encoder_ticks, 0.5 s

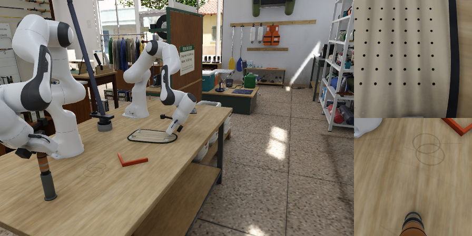R joints -23 10 -36 127 17 80 11, 314 -693 205, -10 57 -81, 98 18 0, 56. L joints 8 40 23 112 4 56 34, 481 58 27, -51 -7 -86, -14 99 0, 29. Camera 1134 -1221 605, -40 86 -32, 91 42 -2
1785,2160,1639,3489,2241,2959,2177,56,2143,2505,2304,3326,2098,2681,2432,29

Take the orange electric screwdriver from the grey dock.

1781,2188,1644,3498,2257,2931,2159,56,2142,2505,2304,3326,2098,2681,2431,29
